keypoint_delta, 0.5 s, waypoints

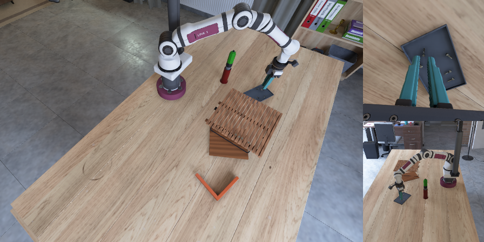R 476 683 626, 0 100 0, -3 0 -100, 13. Camera 725, 0 87 50, 100 0 0

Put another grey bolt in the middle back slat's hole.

R501527501500500499499500500
